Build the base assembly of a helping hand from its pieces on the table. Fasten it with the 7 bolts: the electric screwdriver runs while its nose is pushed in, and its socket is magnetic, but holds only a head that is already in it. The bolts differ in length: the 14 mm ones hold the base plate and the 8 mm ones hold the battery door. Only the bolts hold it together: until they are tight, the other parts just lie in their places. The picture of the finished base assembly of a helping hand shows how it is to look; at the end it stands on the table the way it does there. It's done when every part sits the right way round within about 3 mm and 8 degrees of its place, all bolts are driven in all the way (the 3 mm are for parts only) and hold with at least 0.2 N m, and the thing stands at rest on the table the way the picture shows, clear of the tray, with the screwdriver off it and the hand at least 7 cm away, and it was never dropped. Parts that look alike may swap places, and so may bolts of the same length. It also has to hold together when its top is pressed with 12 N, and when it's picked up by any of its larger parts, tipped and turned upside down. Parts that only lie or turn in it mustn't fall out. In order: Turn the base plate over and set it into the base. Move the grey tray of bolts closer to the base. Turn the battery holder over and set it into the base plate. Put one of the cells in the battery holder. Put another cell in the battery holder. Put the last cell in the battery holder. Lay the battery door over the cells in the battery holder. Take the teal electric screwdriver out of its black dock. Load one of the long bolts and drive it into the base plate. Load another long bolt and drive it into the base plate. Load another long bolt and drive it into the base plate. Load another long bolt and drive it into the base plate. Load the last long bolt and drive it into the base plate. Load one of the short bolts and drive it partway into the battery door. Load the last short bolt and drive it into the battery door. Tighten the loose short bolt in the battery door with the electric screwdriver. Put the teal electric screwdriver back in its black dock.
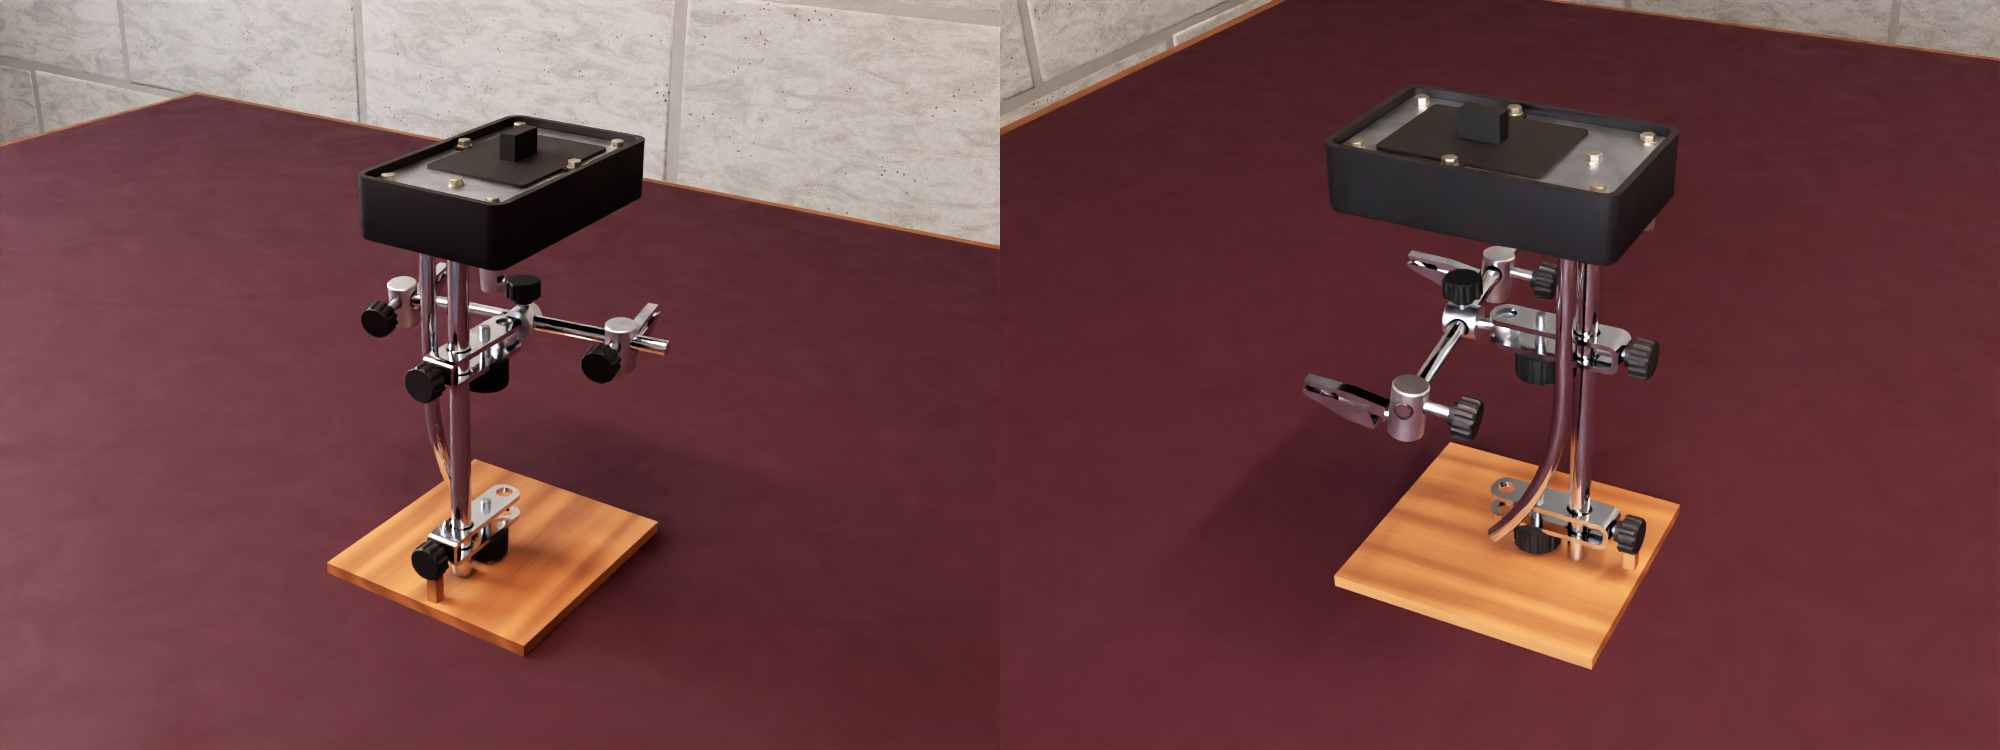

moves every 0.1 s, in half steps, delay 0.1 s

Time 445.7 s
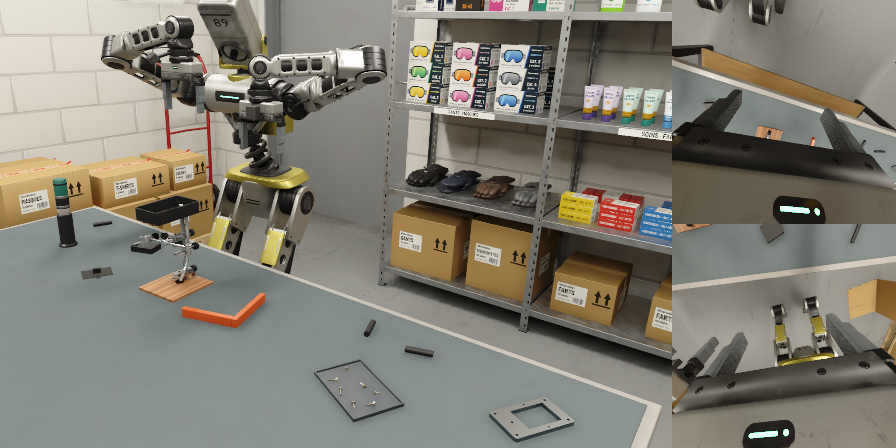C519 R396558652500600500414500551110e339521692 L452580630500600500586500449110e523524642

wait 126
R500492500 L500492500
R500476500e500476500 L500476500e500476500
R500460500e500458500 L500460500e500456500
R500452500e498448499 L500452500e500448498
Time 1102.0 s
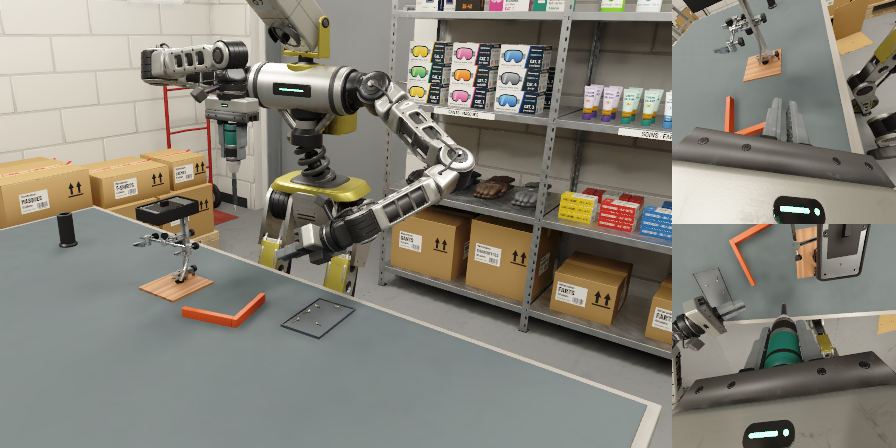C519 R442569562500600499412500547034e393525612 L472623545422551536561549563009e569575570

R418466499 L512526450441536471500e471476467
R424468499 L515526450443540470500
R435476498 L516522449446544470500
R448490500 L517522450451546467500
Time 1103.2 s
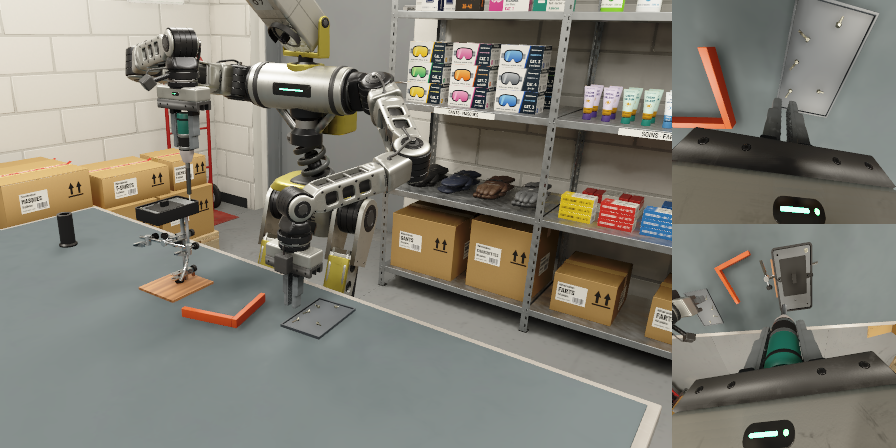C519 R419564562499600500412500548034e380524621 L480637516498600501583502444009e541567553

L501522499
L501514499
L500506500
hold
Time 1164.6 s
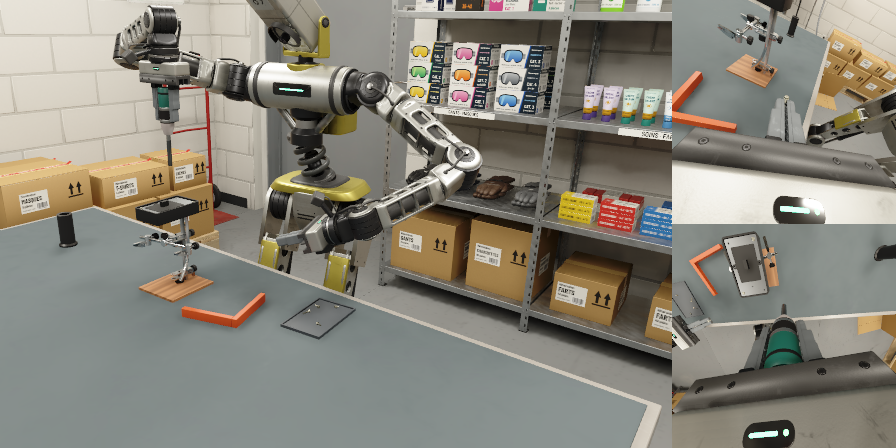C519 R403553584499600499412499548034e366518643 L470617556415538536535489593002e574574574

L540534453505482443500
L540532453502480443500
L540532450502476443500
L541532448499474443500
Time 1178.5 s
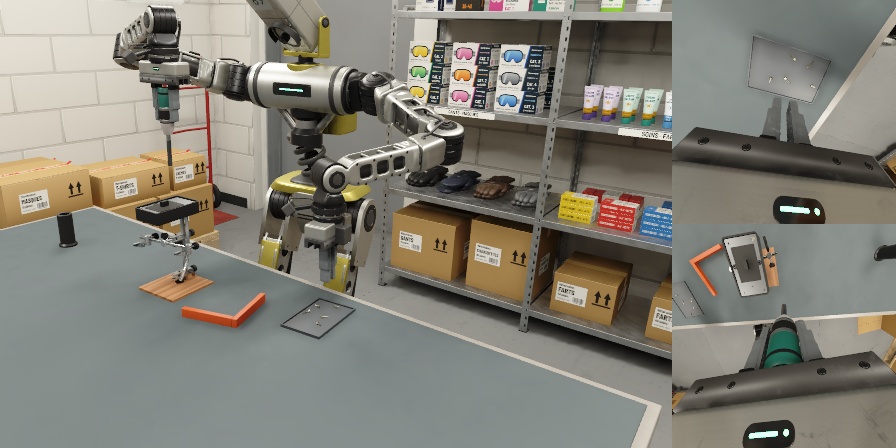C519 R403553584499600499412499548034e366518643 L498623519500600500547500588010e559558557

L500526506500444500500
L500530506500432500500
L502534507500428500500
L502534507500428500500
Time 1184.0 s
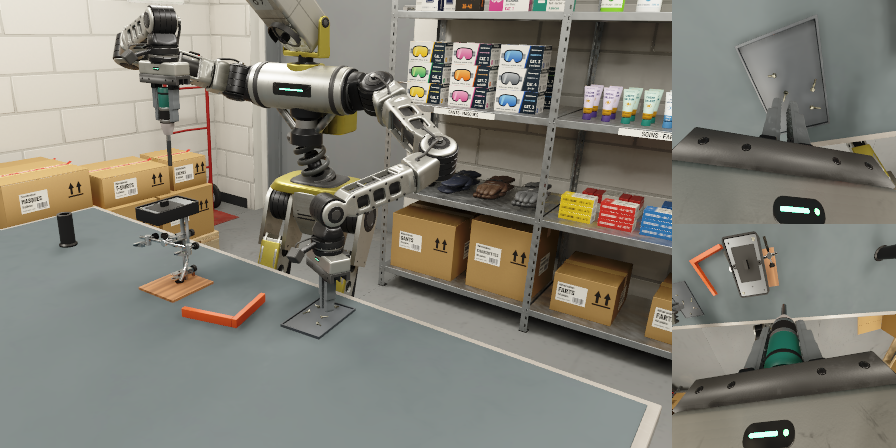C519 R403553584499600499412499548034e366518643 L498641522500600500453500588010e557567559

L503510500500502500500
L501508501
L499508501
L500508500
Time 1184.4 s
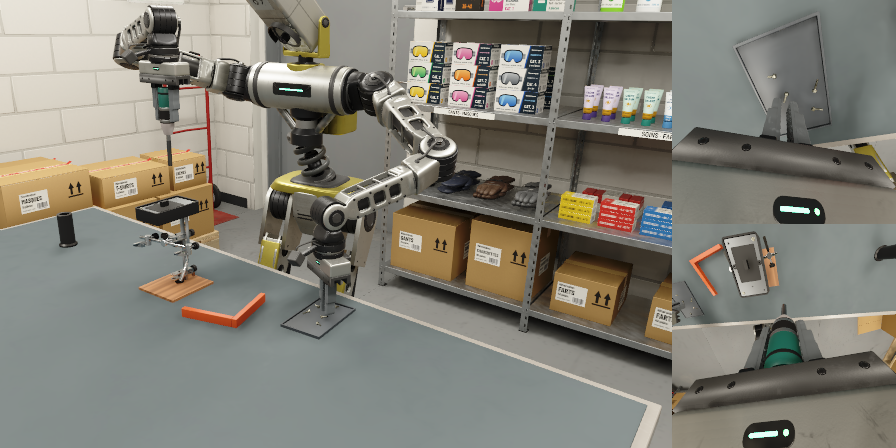C519 R403553584499600499412499548034e366518643 L498643522500600500454500589010e557567559

L500510500
L500510500
L500510500
L501510499
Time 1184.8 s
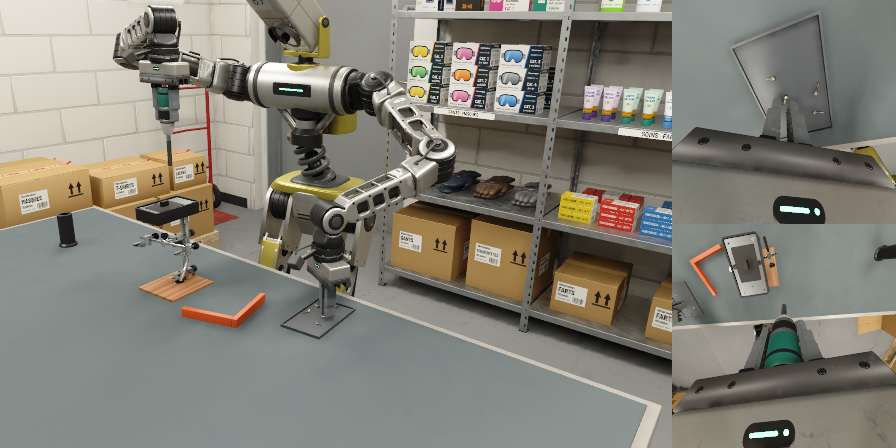C519 R403553584499600499412499548034e366518643 L498645522500600500454500589010e556568559

L500510500
L499508501
L500500500
hold
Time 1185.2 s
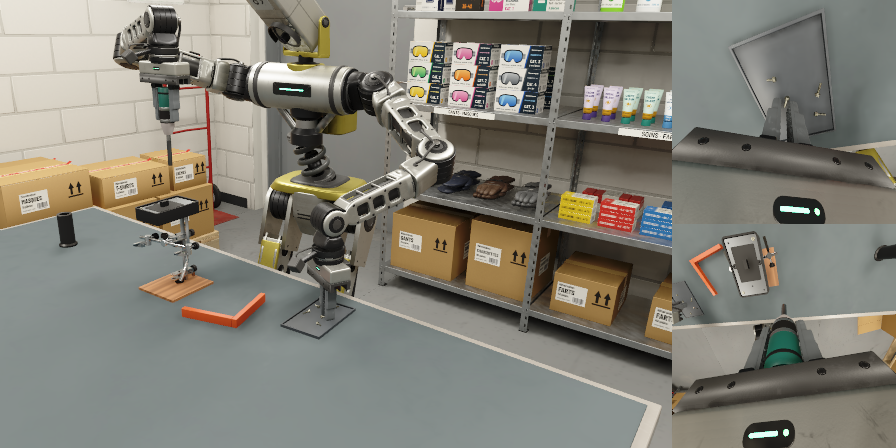C519 R403553584499600499412499548034e366518643 L498646522500600500454500589010e556569559

hold
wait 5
L499500501500500500490
hold
hold
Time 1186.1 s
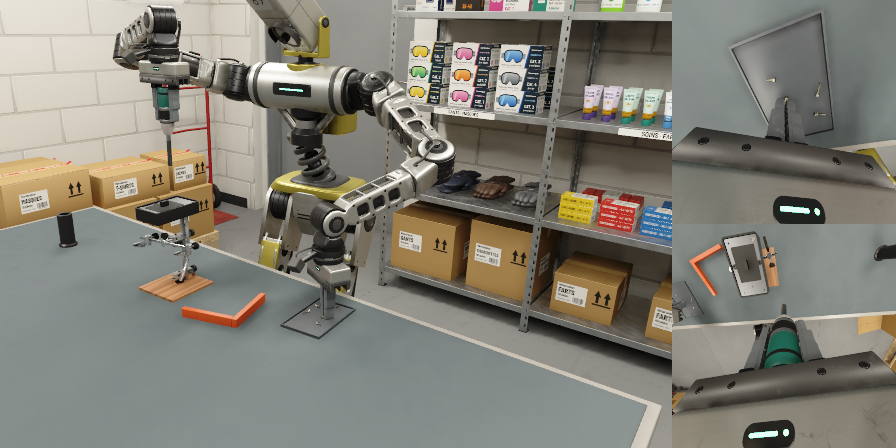C519 R403553584499600499412499548034e366518643 L498646522500600500454500589002e556569559

hold
hold
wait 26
R503500500 L500498500
R511502497 L500494500
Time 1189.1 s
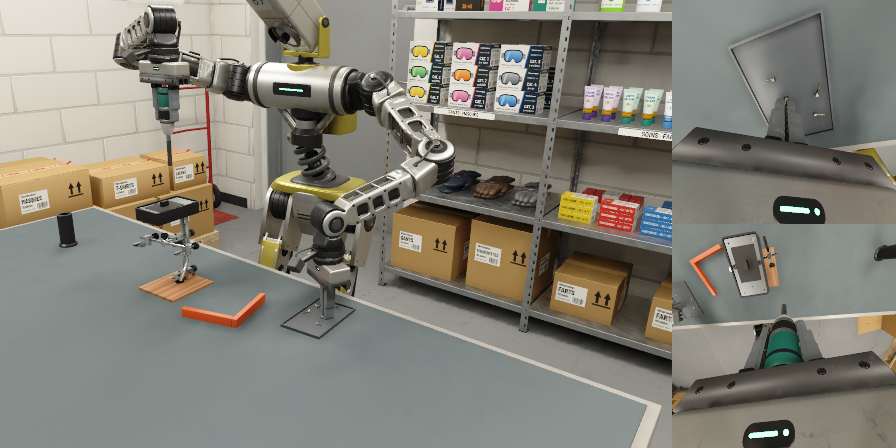C519 R403553584499600499412499548034e366518643 L498646522500600500454500589002e556569559

R525506491 L497488503500502503500
R542510485 L490482510503508511500
R559516479 L481476520508514521500
R576522473 L468468536512522534500
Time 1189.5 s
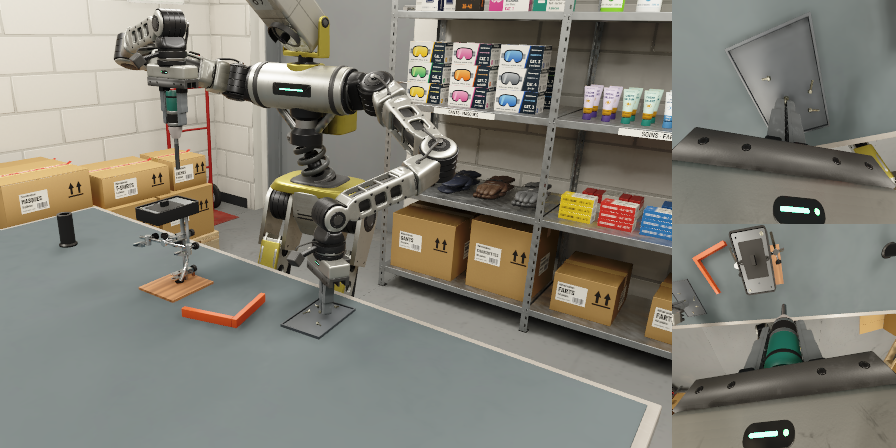C519 R410555581499600500412499548034e368518639 L497643524495600502457496590002e557568559

R584526470 L456462549512530545500
R587526470 L447462558512534554500
R587526470 L442460561511534561500
R587526470e555498445 L440458562508534563500
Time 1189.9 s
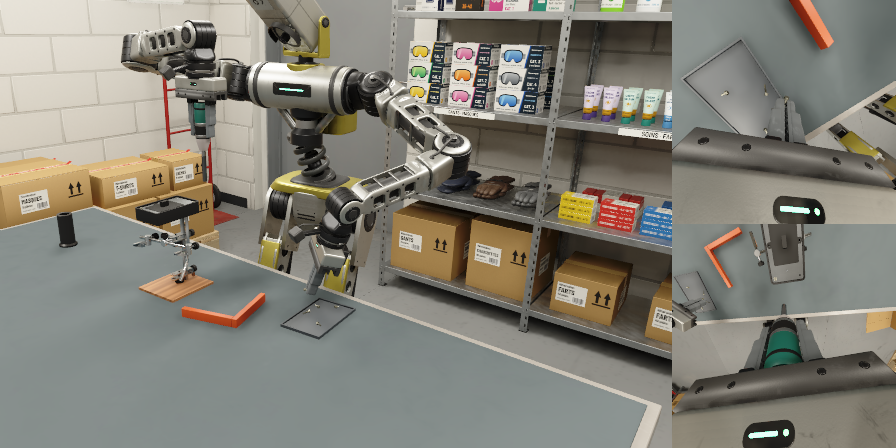C519 R427561575499600500412499548034e377518627 L487636534464592515483478596002e565566563

R587526470 L443458562504532565500
R587524470 L445458563501530565500
R587524470 L446456562499526568500
R581524470 L447452560496524568500
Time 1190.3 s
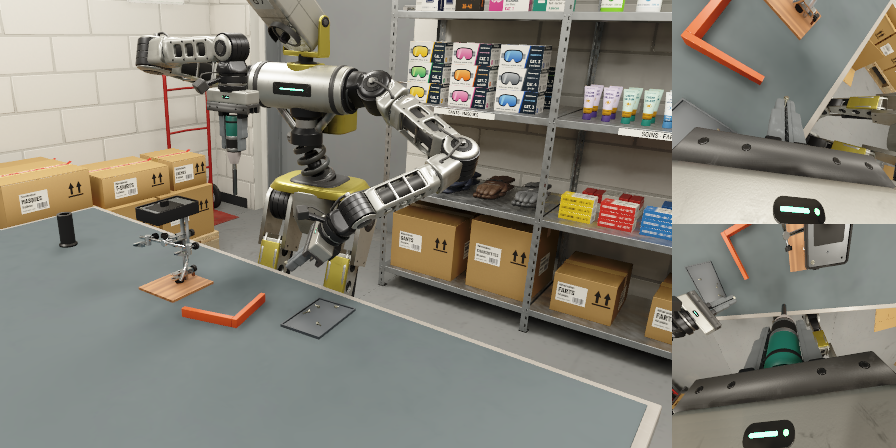C519 R446567569499600500412499548034e389519616 L475626548431566529517476596002e571569568

R573526473 L450452558494520567500
R559530479 L454456550493516562500
R544532486 L463464542494510552500
R524528492 L474476530495506537500
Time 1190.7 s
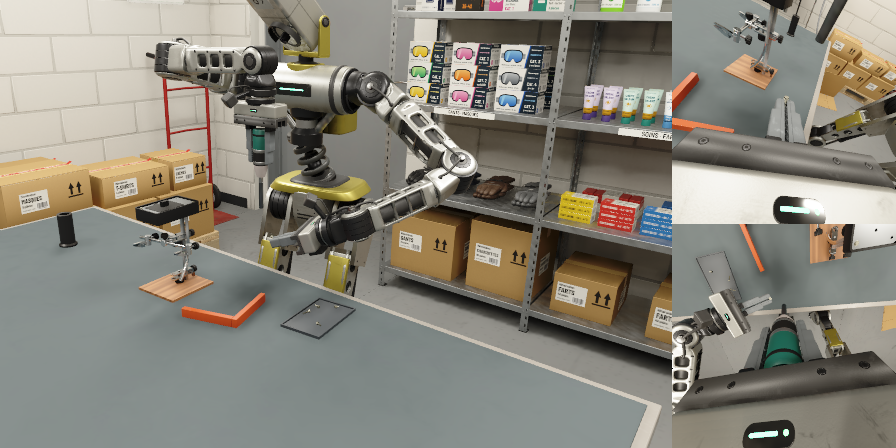C519 R460574563499600500412499548034e403521608 L465617559412530538537493593002e571578575

R510524496 L485486519496504521500
R501518499 L495492509497502511500
R500510500
L500500500
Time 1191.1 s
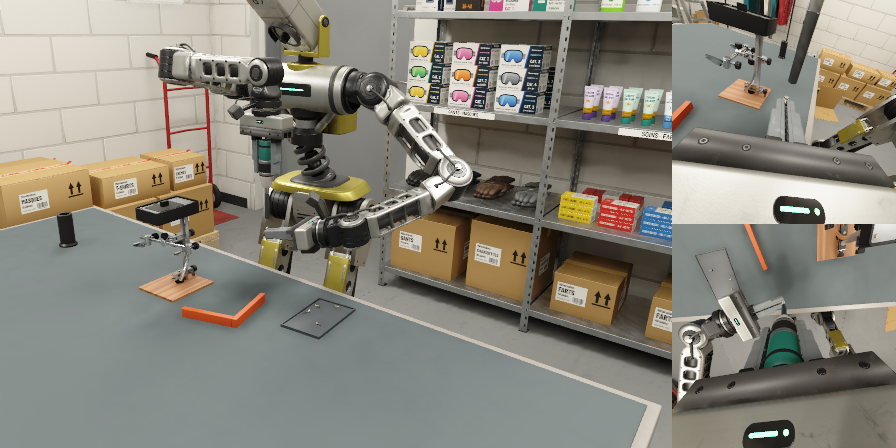C519 R463578563499600499412499548034e405524606 L462614562410518539540501592002e570584579

hold
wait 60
R500496500
R499488501
R490478504
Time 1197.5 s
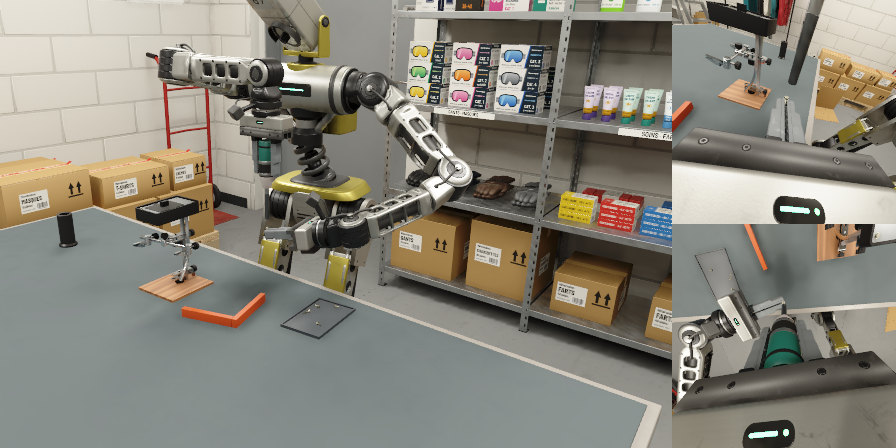C519 R463579563499600499412499548034e405524606 L462614562410518539540501592002e570584579

R478470509
R459466514
R440464520
R423464526
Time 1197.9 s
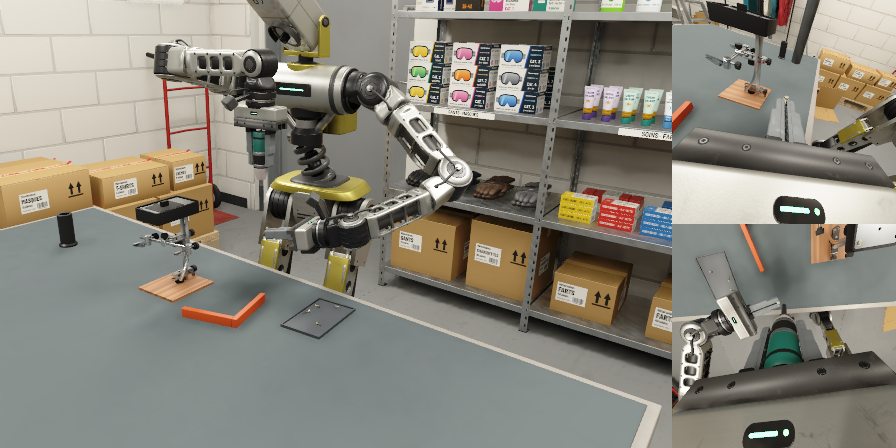C519 R458573564499600499412499548034e401522608 L462614562410518539540501592002e570584579

R414466529e433482547
R412468531
R413468533
R412468532
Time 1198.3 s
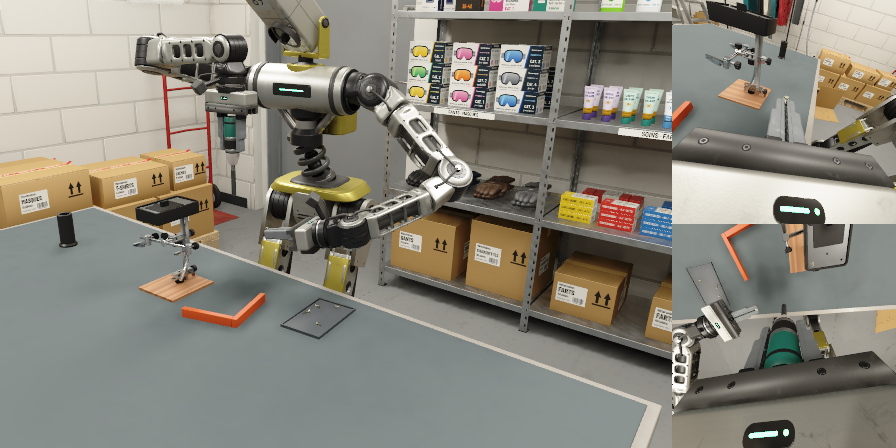C519 R440566570499600499412500548034e387519618 L462614562410518539540501592002e570584579

R412468531
R412470531
R412468532
R419470530e462494557
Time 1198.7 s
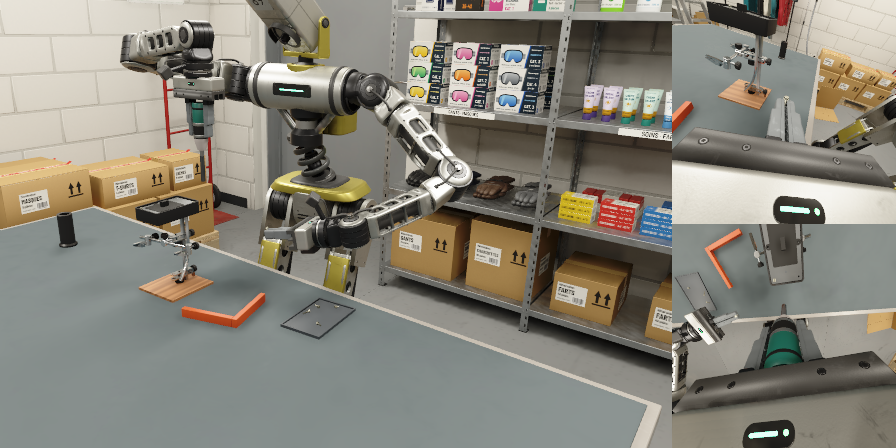C519 R422560577499600499412500548034e374518630 L462614562410518539540501592002e570584579

R427472527
R444478521
R462484514e486490529
R479492508
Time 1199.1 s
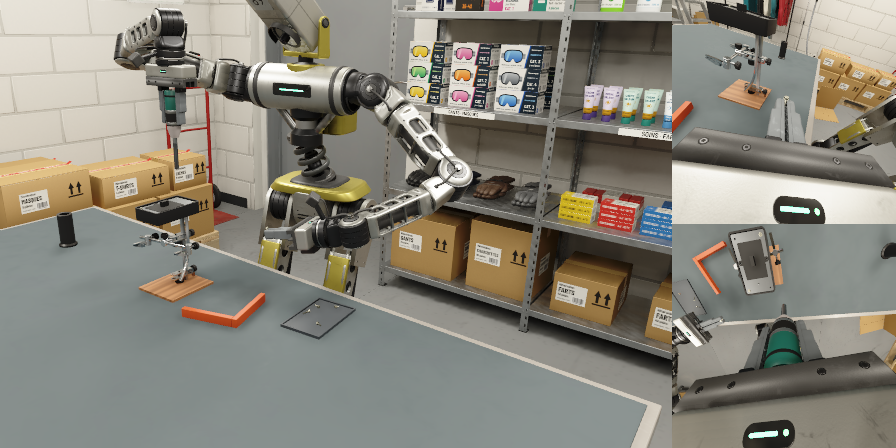C519 R406554583499600499412500548034e367518641 L462614562410518539540501592002e570584579

hold
hold
hold
hold
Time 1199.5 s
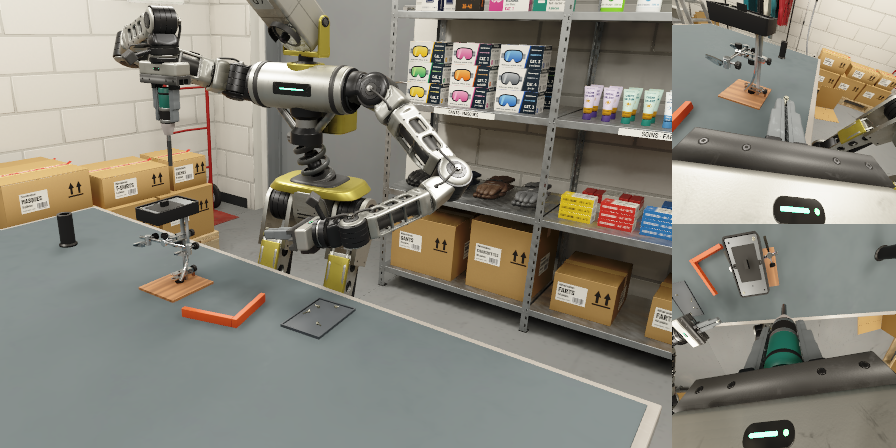C519 R403554584499600500412499548034e366517643 L462614562410518539540501592002e570584579

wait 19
L499498501
L499496501
L503494500
L507492498
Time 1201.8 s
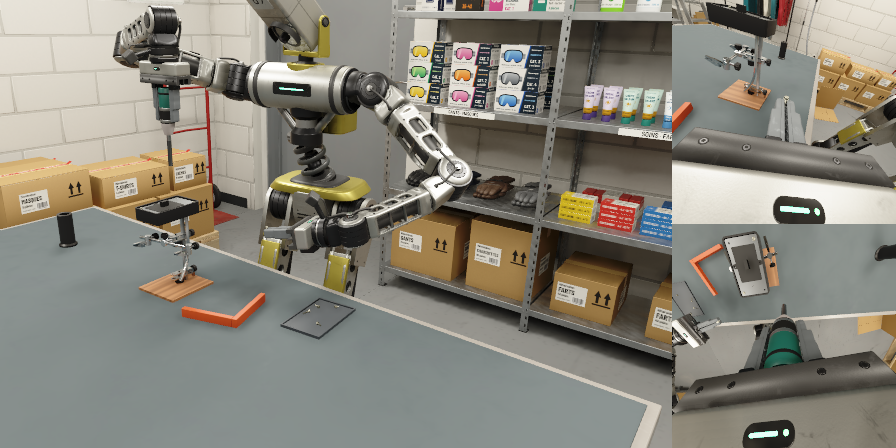C519 R403553584499600499412499548034e367517643 L462614562410518539540501592002e570584579

L513494495500500497500
L520500488501500493500
L526510481503498486500
L532520472504496473500
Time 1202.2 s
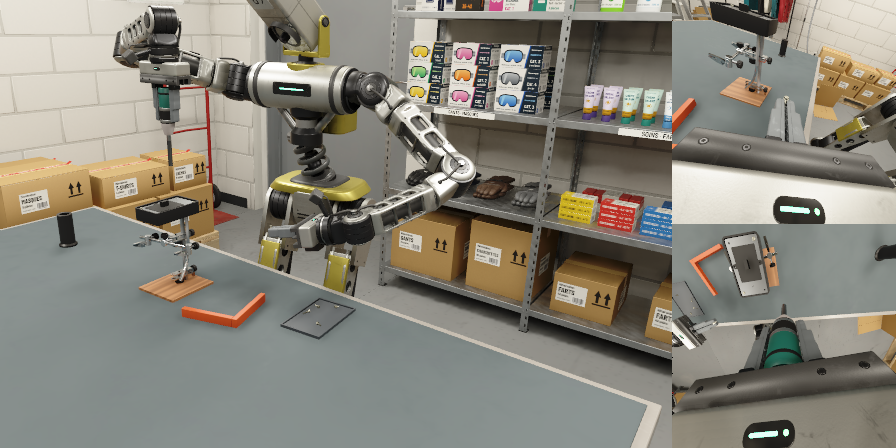C519 R403553584499600499412499548034e367517643 L465613561410521539540499592002e571582578

L535528464505492460500
L536532457506488450500
L537534455506486445500
L537534453505484443500
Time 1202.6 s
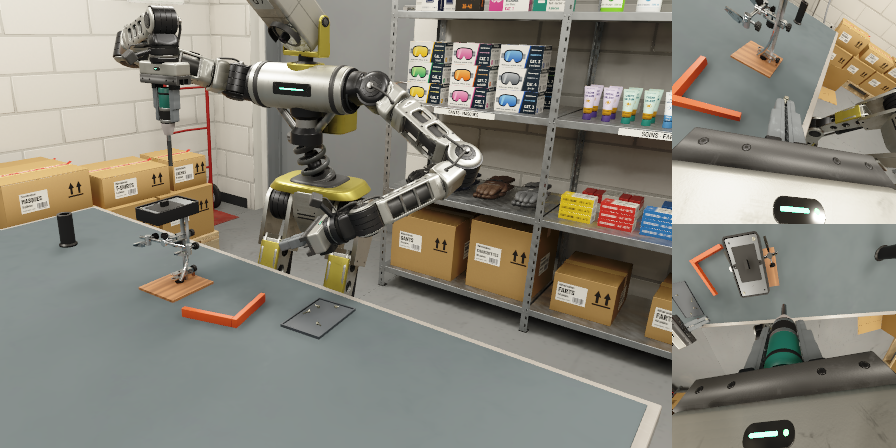C519 R403553584499600499412499548034e367517643 L472619553418546535531484594002e574574574

L539534451505480443500
L541534451503478442500
L541532451499476443500
L541528451497474445500
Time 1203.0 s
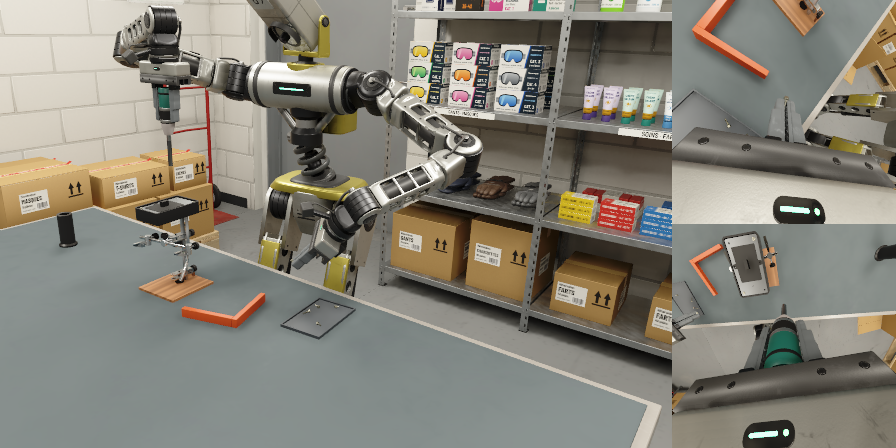C519 R403553584499600499412499548034e367517643 L481626542440575526508473596002e572567569

L541528451496472446500
L543528450493470446500
L541528451490470449500
L543526452489470451500
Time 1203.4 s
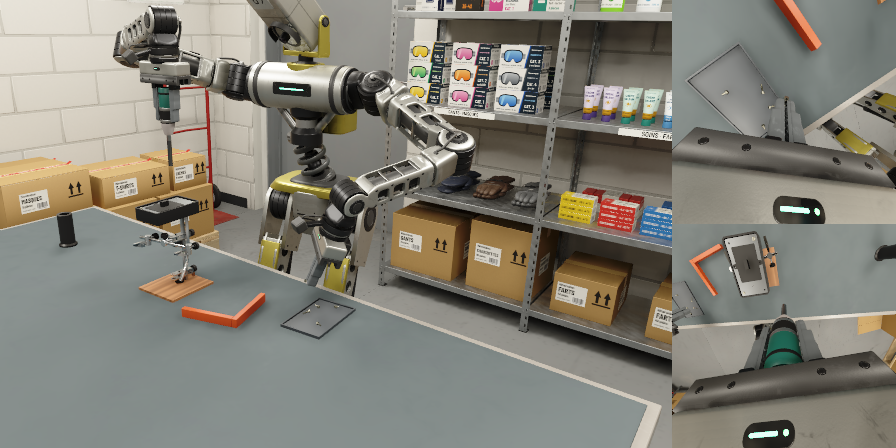C519 R403553584499600499412499548034e367517643 L490632532469594513478480595002e567565563

L539526457488472455500
L530526465488478466500
L522526477491484478500
L513526490495492487500
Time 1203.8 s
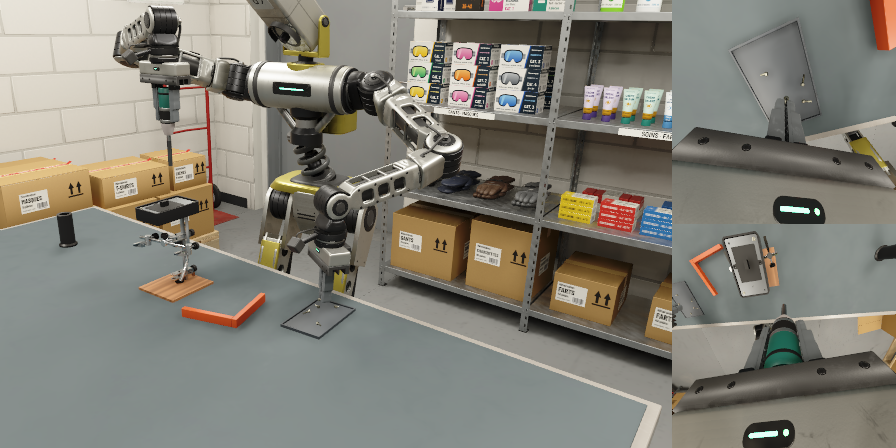C519 R403553584499600499412499548034e367517643 L497638523496600502457497590002e560565560

L504524496497496494500
L500518500
L500510500500500500500
hold
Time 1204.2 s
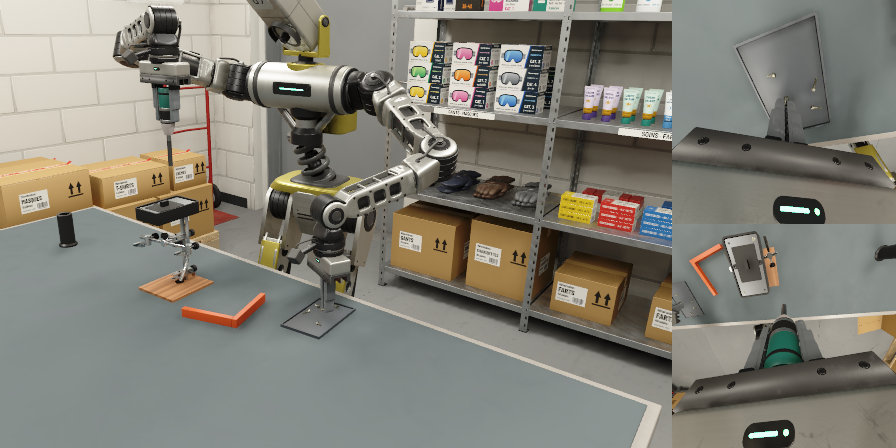C519 R403553584499600499412499548034e367517643 L498642522500600500454500589002e557567559

hold
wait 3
L500502500
L500506500
L500510500
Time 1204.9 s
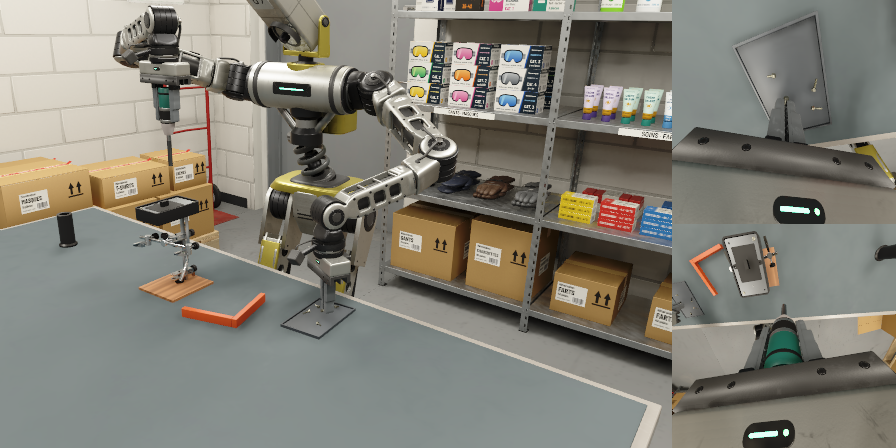C519 R403553584499600499412499548034e367517643 L498643522500600500455500589002e557568559

L500510500
L500508500
L500508500
L500510500
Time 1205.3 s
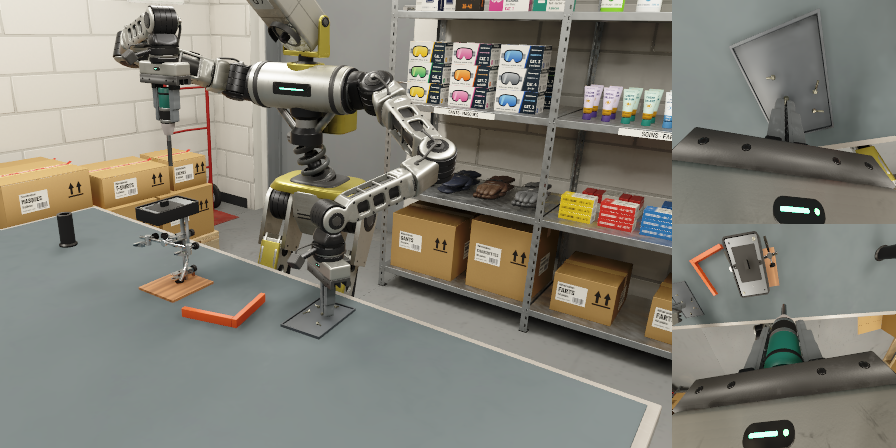C519 R403553584499600499412499548034e367517643 L498645522500600500455500589002e556568559

L500510500
L500508500
hold
L500500500
hold
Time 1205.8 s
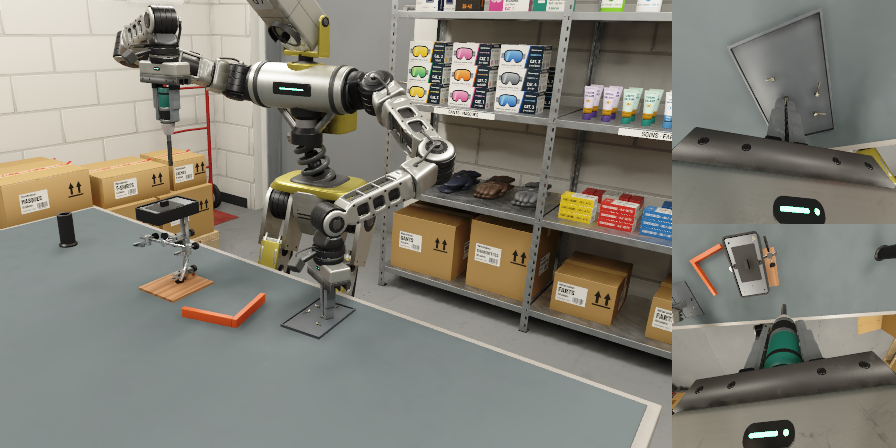C519 R403553584499600499412499548034e367517643 L498646522500600500455500589002e556569559

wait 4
L500500500500500500514
L500500500500500500508
hold
hold
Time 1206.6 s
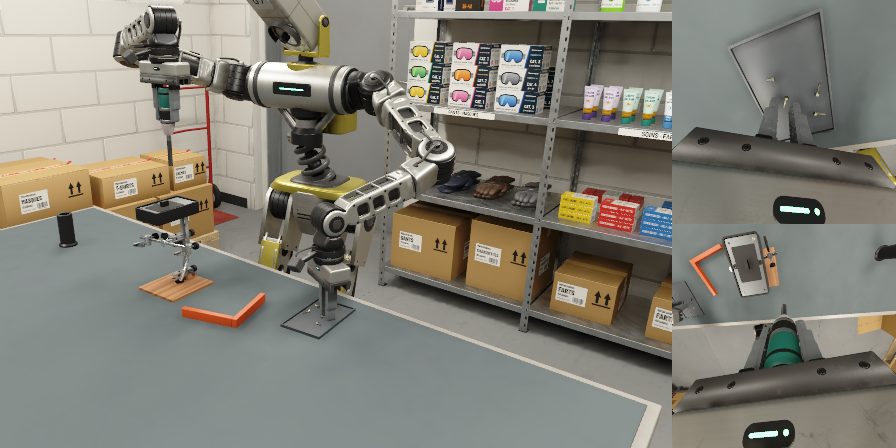C519 R403553584499600499412499548034e367517643 L498646522500600500455500589016e556569559

hold
hold
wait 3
L500498500
L500496500
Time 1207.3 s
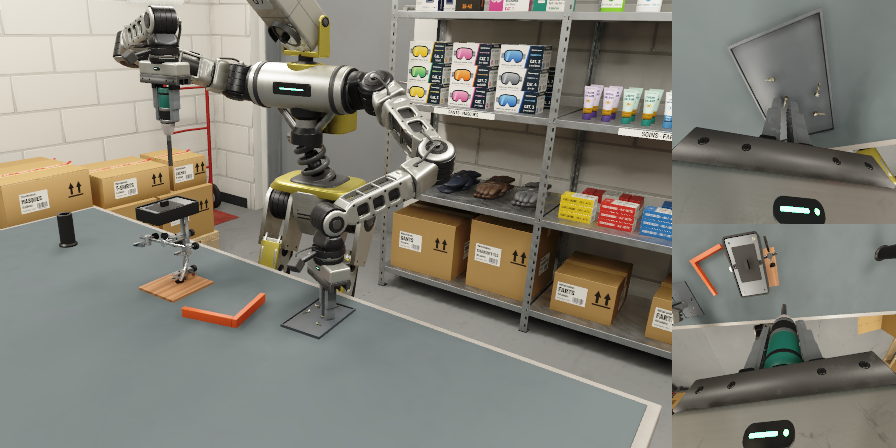C519 R403553584499600499412499548034e367517643 L498646522500600500455500589010e556569559

L501490501
L501486501
L500482500
L500482500
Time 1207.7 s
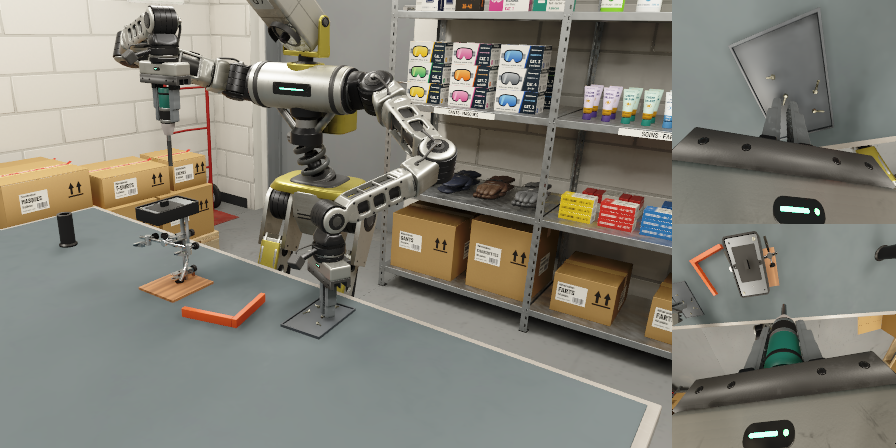C519 R403553584499600499412499548034e367517643 L498645522500600500455500589010e557568559

L500486500
L500490500
hold
hold
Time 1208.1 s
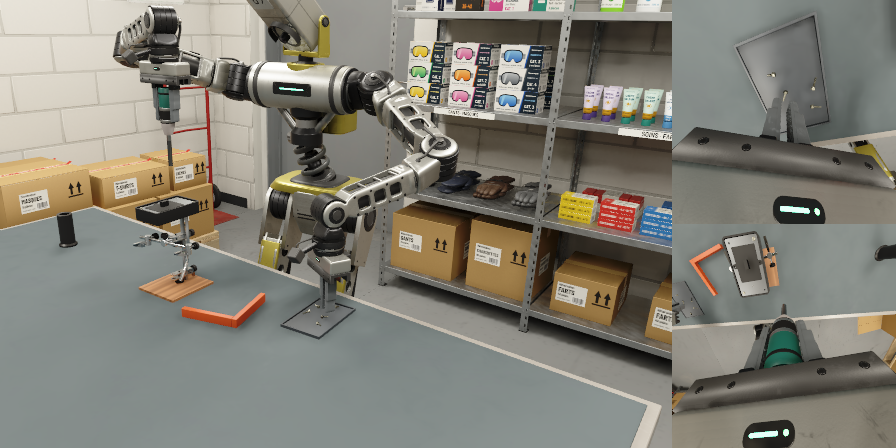C519 R403553584499600499412499548034e367517643 L498641522500600500455500589010e557567559

hold
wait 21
L500496500
L500490500500502500500
L501484499500508500500
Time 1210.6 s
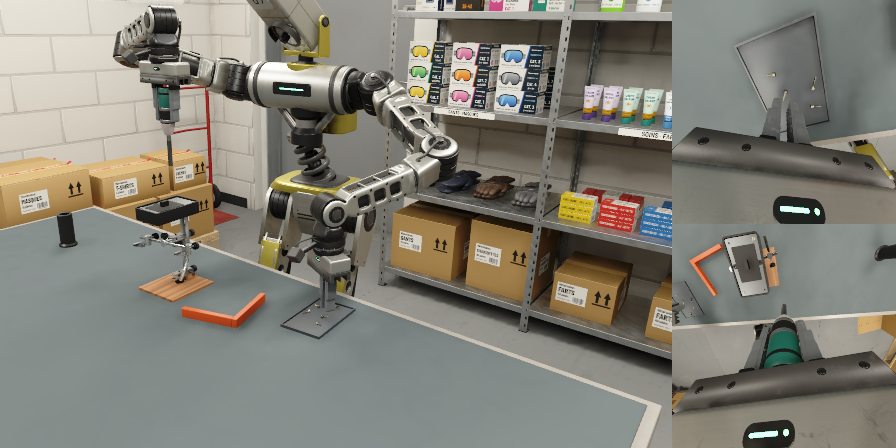C519 R403553584499600499412499548034e367517643 L498641522500600500455500589010e557567559

L500478497500516500500
L500472497500526500500
L500470497500536500500
L501472496500544500500
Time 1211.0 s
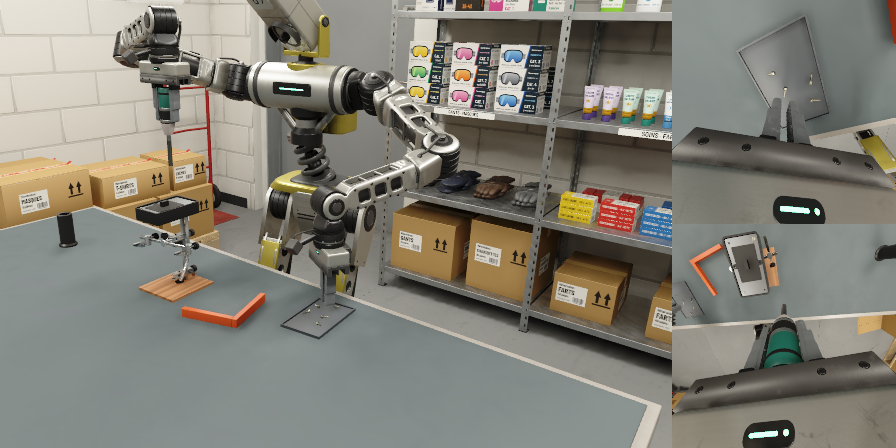C519 R403553584499600499412499548034e367517643 L498637522500600500465500594010e558565559

L500472494500550500500
L500474494500552500500
L500474494501552499500
L501474493501550499500
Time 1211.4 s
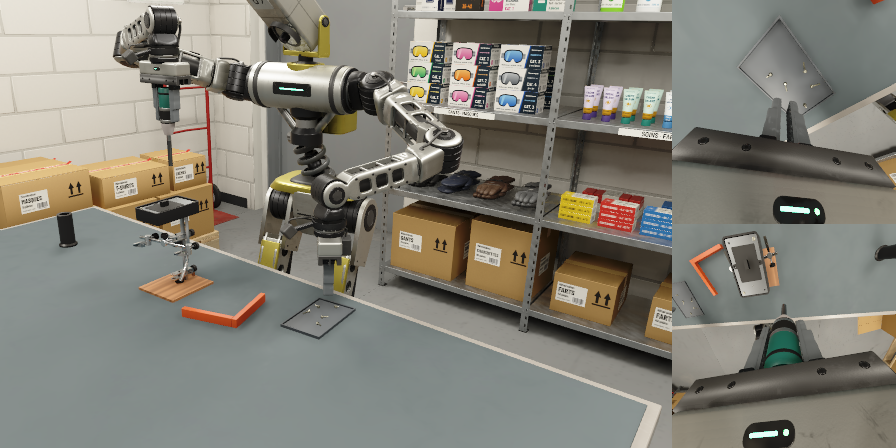C519 R403553584499600499412499548034e367517643 L498631521500600500500500600010e559562558

L501474493500550500500
L501474496500548500500
L500478497500542500500
L500484497500532500500
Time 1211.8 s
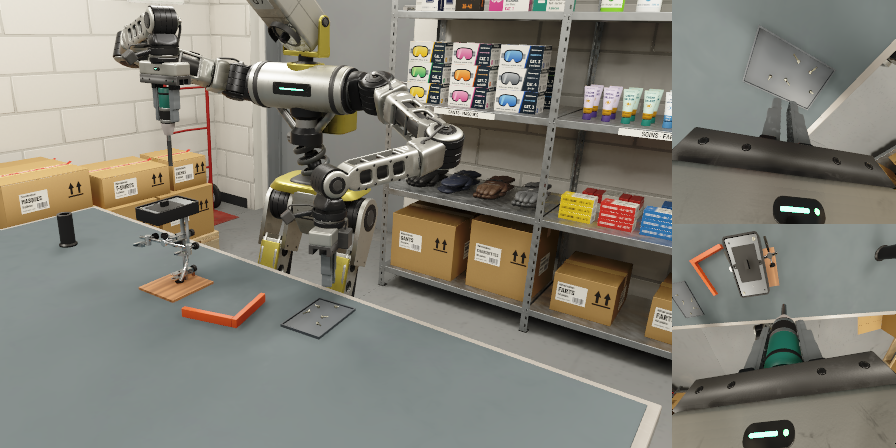C519 R403553584499600499412499548034e367517643 L499625520501600500536500593010e559560557

L501488496500522500500
L501494499500512500500
hold
L500500500
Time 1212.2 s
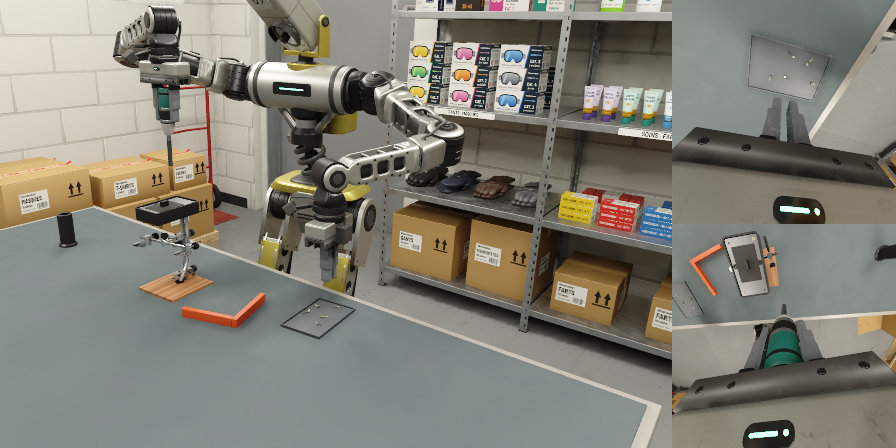C519 R403553584499600499412499548034e367517643 L499622519501600500552500586010e559558557

hold
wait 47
L500502500500494500500
L499506501500486500500
L499514504500470500500
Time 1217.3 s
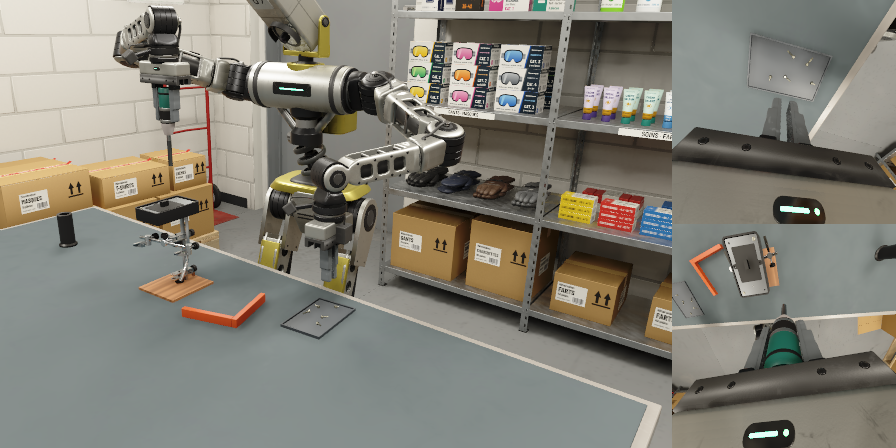C519 R403553584499600499412499548034e367517643 L499623519501600500550500586010e559559557

L500522506500454500500
L500528506500440500500
L499532507499432501500
L500534508499428501500
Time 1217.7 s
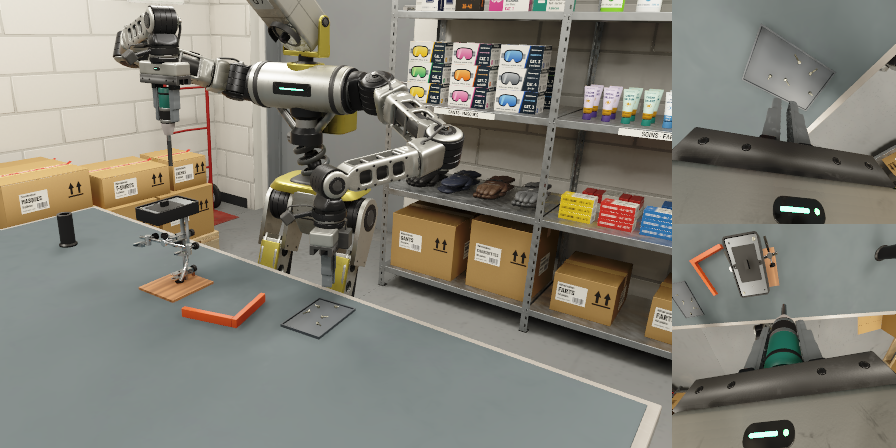C519 R403553584499600499412499548034e367517643 L499627520501600500521500598010e559561557

L500534508500428500500
L499534507500436500500
L499536504500448500500
L500532503500464500500
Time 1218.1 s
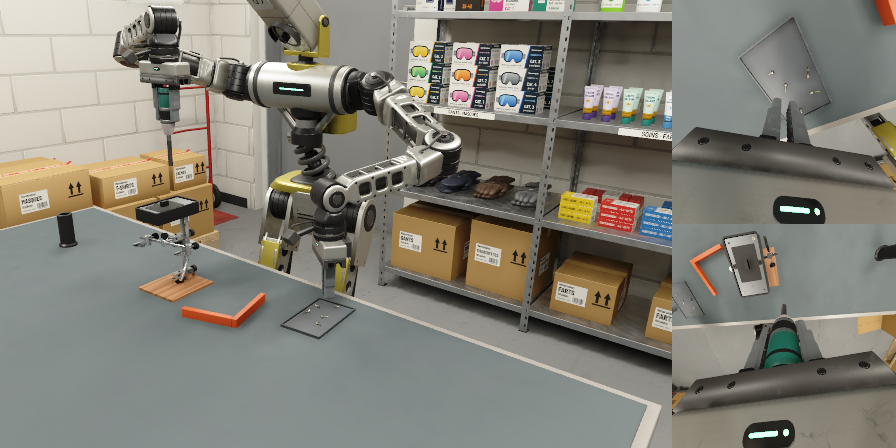C519 R403553584499600499412499548034e367517643 L498634522500600500471500596010e558565559

L500528503500478500500
L499522501
L499516501
hold
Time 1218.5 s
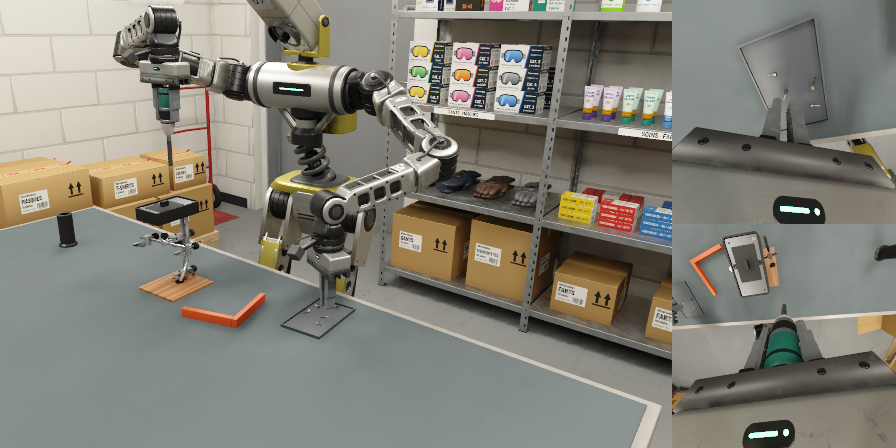C519 R403553584499600499412499548034e367517643 L498640522500600500454500589010e557567559

hold
hold
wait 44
L501502499
L501506499
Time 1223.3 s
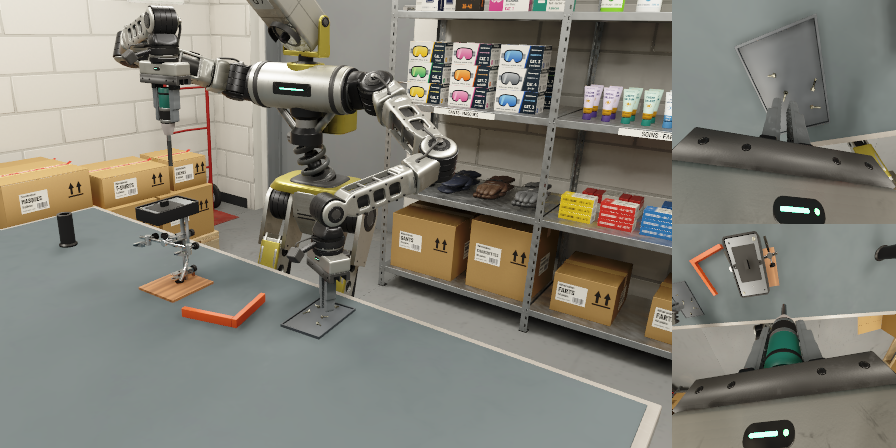C519 R403553584499600499412499548034e367517643 L498641522500600500454500589010e557568559

L501510501
L501510501
L501510501
L500510500
